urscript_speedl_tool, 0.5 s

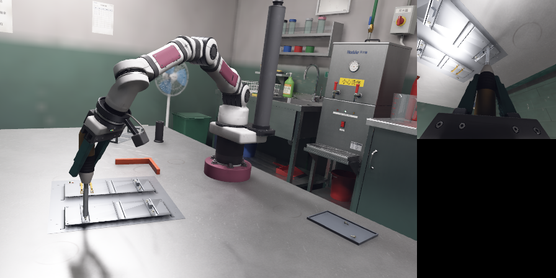R -254 246 673, -45 87 21, -42 0 -91, 33. Camera 376, 2 22 98, 100 -10 0

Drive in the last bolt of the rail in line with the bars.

speedl(in_tool([0.006, 0.000, 0.014, 0.00, 0.00, 0.00]), a=5)
rq_move(253)
